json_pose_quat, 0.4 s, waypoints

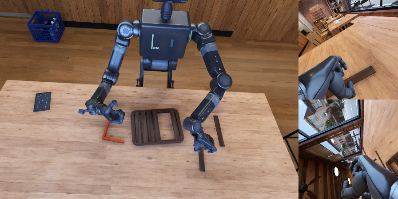R 528 -211 1058, -2 64 77, 78 50 -39, 25, tips 17 19 106, 17 74 108, 6 44 74, -10 40 66, -21 39 60. L 620 246 807, 20 -2 -98, -7 -100 0, 23, tips 17 -20 106, 17 -74 107, 6 -44 74, -10 -40 66, -21 -39 59. Base. Camera 1090 -106 1881, -61 3 -79, -2 100 6
{"right": {"position": [0.528, -0.211, 1.058], "rotation": [0.851, -0.302, -0.153, -0.401], "gripper": 0.025, "thumb": [0.017, 0.019, 0.106], "index": [0.017, 0.074, 0.108], "middle": [0.006, 0.044, 0.074], "ring": [-0.010, 0.040, 0.066], "little": [-0.021, 0.039, 0.060]}, "left": {"position": [0.620, 0.246, 0.807], "rotation": [0.005, 0.994, -0.036, 0.101], "gripper": 0.023, "thumb": [0.017, -0.020, 0.106], "index": [0.017, -0.074, 0.107], "middle": [0.006, -0.044, 0.074], "ring": [-0.010, -0.040, 0.066], "little": [-0.021, -0.039, 0.059]}, "base": [0.000, 0.000, 0.000]}

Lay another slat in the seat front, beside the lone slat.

{"right": {"rotation": [0.851, -0.302, -0.153, -0.402], "gripper": 0.024, "thumb": [0.016, 0.019, 0.106], "index": [0.017, 0.074, 0.107], "ring": [-0.010, 0.041, 0.065], "little": [-0.021, 0.039, 0.059]}, "left": {"position": [0.619, 0.245, 0.752], "rotation": [0.003, 0.994, -0.036, 0.107], "gripper": 0.024, "middle": [0.007, -0.044, 0.074], "ring": [-0.010, -0.040, 0.065], "little": [-0.021, -0.039, 0.060]}}
